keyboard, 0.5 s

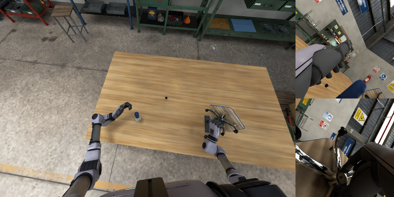R 546 729 114, 83 -17 53, -55 -45 71, 8, tips 15 30 123, 22 61 126, 5 45 63, -12 43 56, -28 40 51. L -127 708 165, 97 -8 -23, -21 20 -96, 0, tips 65 -96 79, 24 -81 105, 5 -84 111, -14 -78 106, -33 -69 91. Base. Camera 890, 0 93 36, 100 0 0

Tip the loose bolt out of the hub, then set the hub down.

R> a1 r5 k3 e2 j9 x8
